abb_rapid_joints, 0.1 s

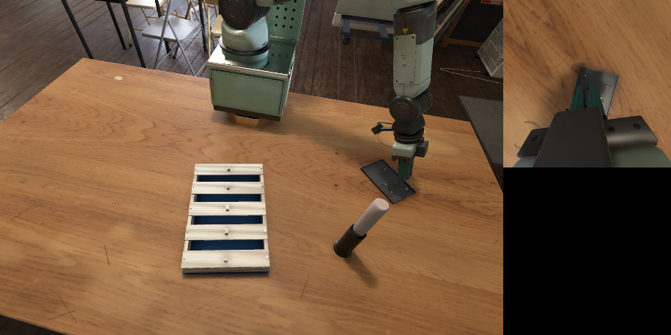R joints -72 58 -5 96 22 2 -13, 229 523 62, 20 37 -91, 89 -47 1, 11. Camera 777 154 651, -61 -11 -79, -22 97 4
MoveAbsJ [-72.2,58.5,-5.2,95.7,21.6,1.8,-13.1], vmax, fine, tool0;
g_MoveTo 11.0;

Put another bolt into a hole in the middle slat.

MoveAbsJ [-71.9,59.4,-4.5,95.2,21.7,0.9,-13.0], vmax, fine, tool0;
